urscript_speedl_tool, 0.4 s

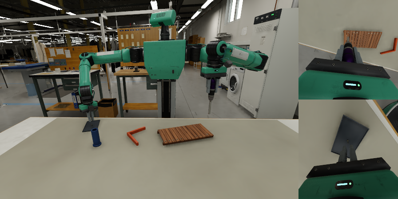R -427 460 918, 0 100 0, 71 0 71, 10. L 321 222 736, 0 100 -1, -100 0 -8, 29. Base. Camera 515, -1 33 94, 100 4 0

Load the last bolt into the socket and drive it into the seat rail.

speedl(in_tool([-0.006, 0.000, 0.047, 0.02, 0.00, 0.02]), a=5) # right
rq_move(232) # right
speedl(in_tool([0.000, 0.000, 0.000, 0.00, 0.00, 0.00]), a=5) # left
rq_move(254) # left
set_base([0.000, 0.000, 0.000])
